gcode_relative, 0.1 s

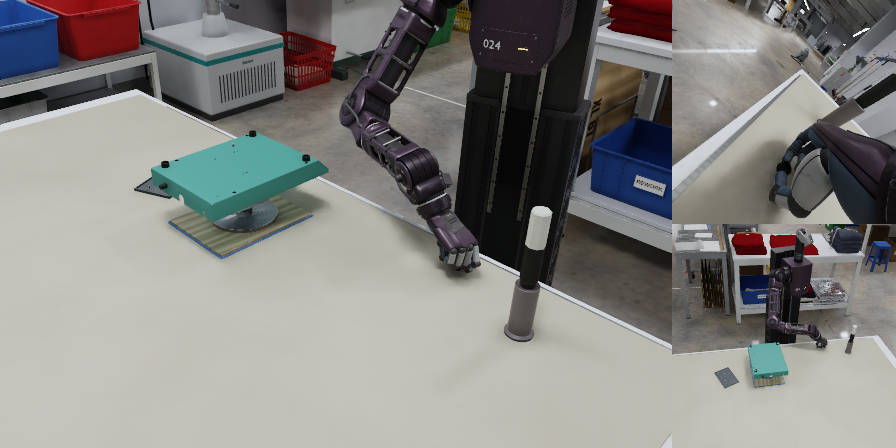R 403 43 2, 0 1 -100, 26 96 1, 4, tips 14 28 90, 15 52 91, 5 37 55, -9 35 49, -18 34 45. Base. Camera 1391 361 705, -74 -43 -51, -51 86 1

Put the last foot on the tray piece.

G91 G1 X6.0 Y-10.1 Z9.3 A-0.7 B-0.9 C-2.5 S0.4
